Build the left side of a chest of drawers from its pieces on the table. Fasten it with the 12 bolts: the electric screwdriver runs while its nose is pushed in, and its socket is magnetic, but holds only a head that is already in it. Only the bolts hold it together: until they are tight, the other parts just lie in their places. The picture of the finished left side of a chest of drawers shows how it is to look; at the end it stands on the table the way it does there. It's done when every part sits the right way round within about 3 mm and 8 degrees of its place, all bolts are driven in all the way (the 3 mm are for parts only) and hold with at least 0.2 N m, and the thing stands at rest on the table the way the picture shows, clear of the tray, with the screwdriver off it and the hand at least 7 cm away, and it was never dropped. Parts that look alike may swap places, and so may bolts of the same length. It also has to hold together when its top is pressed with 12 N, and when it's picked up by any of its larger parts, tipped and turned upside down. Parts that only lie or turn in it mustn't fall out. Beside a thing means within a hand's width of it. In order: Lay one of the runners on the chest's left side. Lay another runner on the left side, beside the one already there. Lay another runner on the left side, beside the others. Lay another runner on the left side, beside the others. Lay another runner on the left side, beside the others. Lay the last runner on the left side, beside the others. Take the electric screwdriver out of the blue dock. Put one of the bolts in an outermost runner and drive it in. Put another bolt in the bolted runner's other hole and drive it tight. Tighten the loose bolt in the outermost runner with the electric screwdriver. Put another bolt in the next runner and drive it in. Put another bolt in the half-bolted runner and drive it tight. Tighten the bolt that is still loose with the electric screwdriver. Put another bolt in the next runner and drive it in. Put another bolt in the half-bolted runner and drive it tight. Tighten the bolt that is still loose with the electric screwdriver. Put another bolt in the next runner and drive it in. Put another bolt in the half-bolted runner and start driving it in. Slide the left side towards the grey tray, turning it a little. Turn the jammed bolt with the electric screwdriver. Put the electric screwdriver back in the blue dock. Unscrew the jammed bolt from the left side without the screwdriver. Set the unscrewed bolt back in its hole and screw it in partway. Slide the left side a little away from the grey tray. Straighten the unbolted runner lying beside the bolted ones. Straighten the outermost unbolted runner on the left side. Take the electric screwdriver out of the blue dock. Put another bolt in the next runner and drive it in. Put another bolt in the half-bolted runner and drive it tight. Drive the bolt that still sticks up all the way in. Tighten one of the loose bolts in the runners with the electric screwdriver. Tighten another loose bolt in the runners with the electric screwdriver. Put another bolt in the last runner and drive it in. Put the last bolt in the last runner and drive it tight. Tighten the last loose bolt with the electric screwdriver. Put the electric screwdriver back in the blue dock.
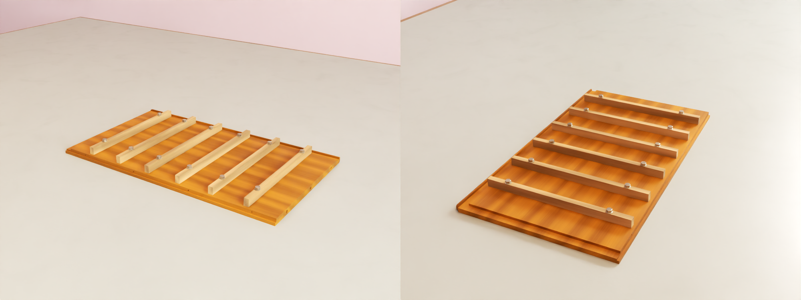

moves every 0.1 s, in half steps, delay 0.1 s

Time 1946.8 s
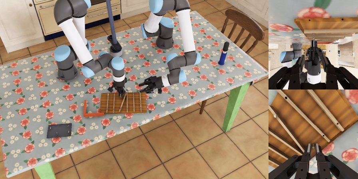C547 R471840555501600500437501577012 L505825556407537500499499400048

R498500499500606500500
R498500499500606500500
R500500500500608500500
R502500501502608501500
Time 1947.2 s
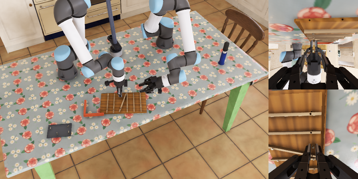C547 R471840555501600499513500599012 L505825556407537500499499400048

R500500500502606501500
R500500500500606500500
R500500500500608500500
R500500500500608500500
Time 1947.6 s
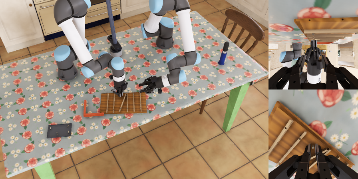C547 R471840555501600499581500558012 L505825556407537500499499400048

R500500500500606500500
R500500500500608500500
R500500500500606500500
R500500500500606500500
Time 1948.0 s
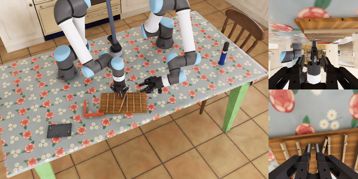C547 R471840555501600499598499480012 L505825556407537500499499400048

R500500500500608500500
R500500500500608500500
R500500500500606500500
R500500500500606500500
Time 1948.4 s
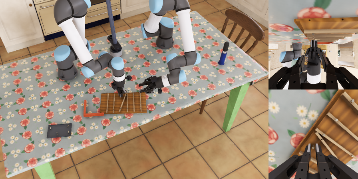C547 R471840555500600499553499415012 L505825556407537500499499400048

R500500500500608500500
R500500500500608500500
R500500500500586500500
R500500500500544500500
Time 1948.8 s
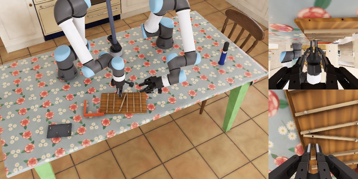C547 R471840555500600499476500403012 L505825556407537500499499400048

hold
hold
hold
hold
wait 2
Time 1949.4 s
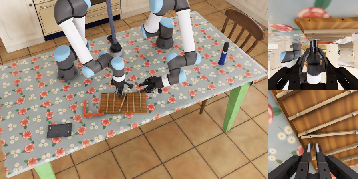C547 R471840555500600500465500406012 L505825556407537500499499400048

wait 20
R500500500500500500488
hold
hold
hold
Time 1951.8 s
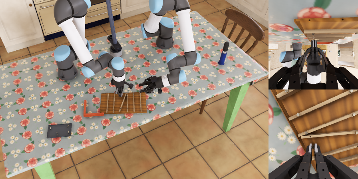C547 R471840555500600500465500406006 L505825556407537500499499400048

hold
hold
hold
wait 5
R500500500500498500500
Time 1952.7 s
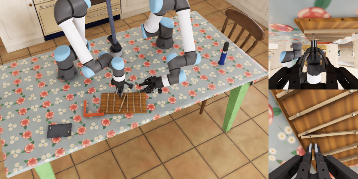C547 R471840555500600499465500406006 L505825556407537500499499400048

R500500500500470500500
R500500500500430500500
R500500500500406500500
R500500500500400500500
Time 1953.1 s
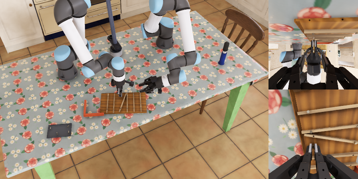C547 R471840555500600499499499400006 L505825556407537500499499400048

R500500500500400500500
R500500500500402500500
R500500500500400500500
R501500498500400500500
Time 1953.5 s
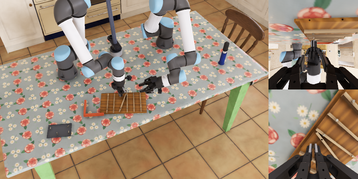C547 R471840555500600499569499427006 L505825556407537500499499400048

R501500498500402500500
R501500498500400500500
R501500498500400500500
R501500498500400500500
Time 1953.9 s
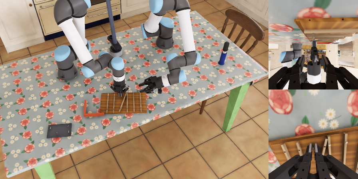C547 R471840555500600500600500495006 L505825556407537500499499400048

R500500500499402497500
R500500500499400497500
R501500498500400500500
R503500499500402500500
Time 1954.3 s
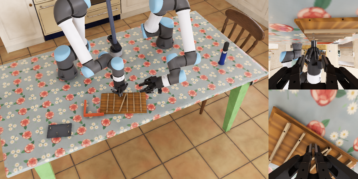C547 R470840555501600500576499565006 L505825556407537500499499400048

R503500499498400499500
R500500500498400499500
R500500500500400500500
R500500500500400500500
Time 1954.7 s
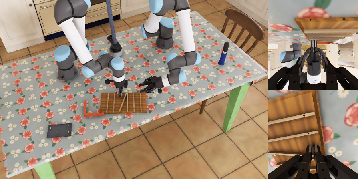C547 R471840555501600500511500599006 L505825556407537500499499400048

R500500500500400500500
R500500500500400500500
R499500502500402500500
R499500502500400500500
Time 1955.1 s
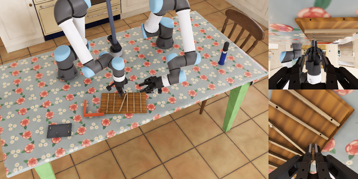C547 R471840555500600500439500579006 L505825556407537500499499400048

R500500500500402500500
R500500500500402500500
R500500500500400500500
R500500500500400500500
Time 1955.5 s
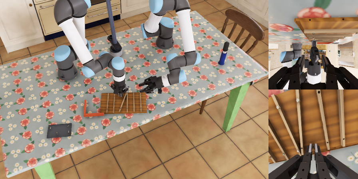C547 R471840555500600499401500516006 L505825556407537500499499400048

R500502500500432500500
R500502500500472500500
hold
hold
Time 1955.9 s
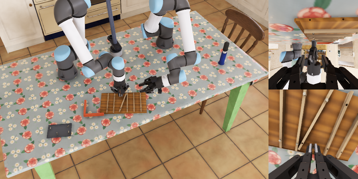C547 R471840555500600499403500475006 L505825556407537500499499400048

hold
hold
R500500500500500500514
R498500499500500500506
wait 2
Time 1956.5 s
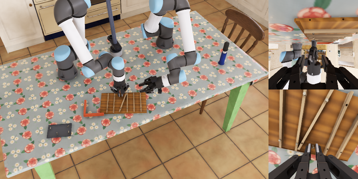C547 R470840555500600499403500475012 L505825556407537500499499400048

hold
hold
R500500500500518500500
R500500500500560500500
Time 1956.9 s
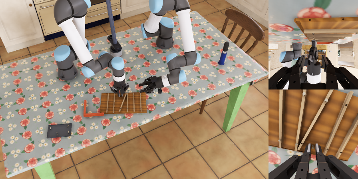C547 R470840555500600499403500476012 L505825556407537500499499400048

R500500500500594500500
R500500500500606500500
R500500500500608500500
R500500500500606500500
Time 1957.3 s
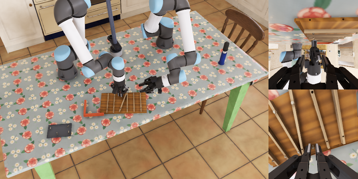C547 R470840555500600499410501544012 L505825556407537500499499400048

R500500500500606500500
R500500500500608500500
R500500500500608500500
R500500500500606500500
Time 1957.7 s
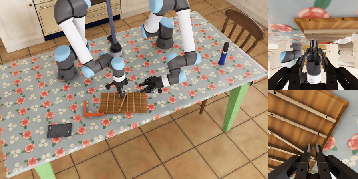C547 R470840555500600500471501596012 L505825556407537500499499400048

R500498500500606500500
R500500500500608500500
R500500500500608500500
R500500500500606500500
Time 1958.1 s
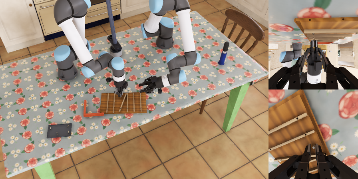C547 R471840555500600500550500586012 L505825556407537500499499400048

R500500500500606500500
R500500500500608500500
R500500500500606500500
R500500500500606500500
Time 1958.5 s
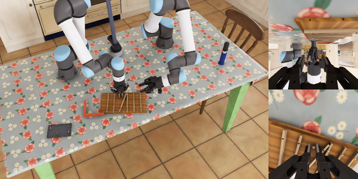C547 R471840555500600500597500523012 L505825556407537500499499400048

R500500500500606500500
R500500500500608500500
R500500500498608499500
R500500500498608499500
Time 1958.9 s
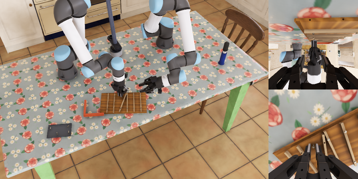C547 R470840555500600500583499445012 L505825556407537500499499400048

R500500500500608500500
R500500500500608500500
R500500500500606500500
R500500500500606500500
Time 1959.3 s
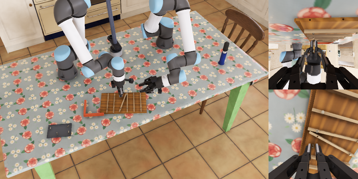C547 R470840555500600499516499401012 L505825556407537500499499400048

R500500500500590500500
R500500500500546500500
hold
R500500500500502500500
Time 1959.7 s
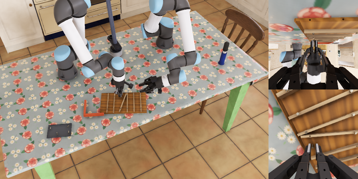C547 R470840555500600499465499406012 L505825556407537500499499400048

hold
hold
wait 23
R501500503
hold
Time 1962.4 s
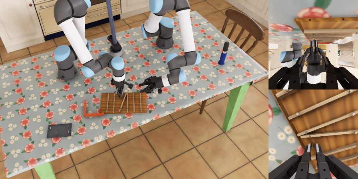C547 R470840555500600499465499406012 L505825556407537500499499400048

hold
R500498500500500500488
hold
R500500500
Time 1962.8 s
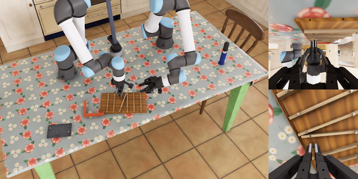C547 R471840555500600499465499406006 L505825556407537500499499400048

hold
hold
hold
hold
